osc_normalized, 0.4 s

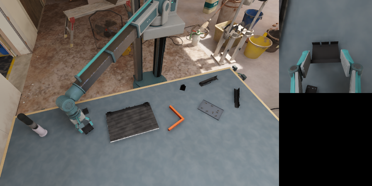R 696 -656 55, 16 15 -98, 42 -90 -7, 59. Base. Camera 1178 -421 909, -59 14 -79, 26 96 -3

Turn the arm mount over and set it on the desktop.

[0.023, 0.045, 0.025, -0.274, 0.593, -0.031, -0.16, 0.000, 0.000, 0.000]
